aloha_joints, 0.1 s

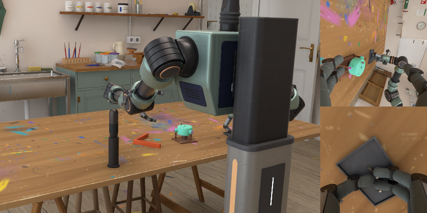R joints 10 43 89 43 -99 137, 456 -480 5, 0 0 -100, -74 -68 0, 0, tips 0 -8 127, 12 8 128, -12 8 128. L joints 50 -14 40 61 -86 94, 618 -118 154, -10 -93 -35, -1 -35 94, 110, tips 0 64 146, 12 -63 147, -12 -63 147. Torso joints 651. Base. Camera -908 937 553, 80 -56 -21, -57 -82 3
[0.869, -0.238, 0.704, 1.057, -1.502, 1.637, 0.87, 0.000, 0.064, 0.146, 0.012, -0.063, 0.147, -0.012, -0.063, 0.147, 0.167, 0.747, 1.557, 0.745, -1.724, 2.389, 0.00, 0.000, -0.008, 0.127, 0.012, 0.008, 0.128, -0.012, 0.008, 0.128, 0.651, 0.000, 0.000, 0.000]

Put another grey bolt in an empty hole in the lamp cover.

[0.869, -0.238, 0.705, 1.057, -1.502, 1.637, 0.87, 0.000, 0.064, 0.146, 0.012, -0.063, 0.147, -0.012, -0.063, 0.147, 0.166, 0.745, 1.555, 0.742, -1.722, 2.388, 0.06, 0.000, -0.013, 0.130, 0.012, 0.012, 0.131, -0.012, 0.012, 0.131, 0.651, 0.000, 0.000, 0.000]
